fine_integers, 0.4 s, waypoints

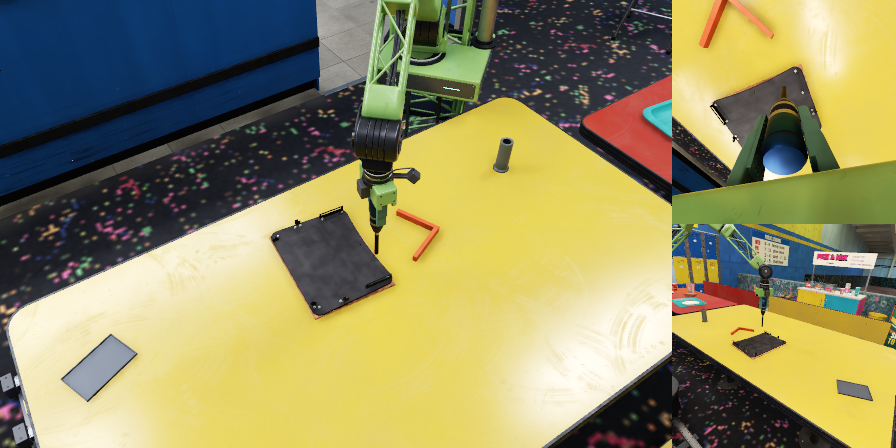R 915 99 976, -3 0 -100, 79 62 -2, 36. Base. Camera 1821 346 1971, -63 -25 -73, -33 94 -3
91531,9933,97571,-13614,-28033,134,3616,0,0,0

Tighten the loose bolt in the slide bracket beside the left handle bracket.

96553,9544,95075,-11914,-28998,-61,2627,-19,15,0
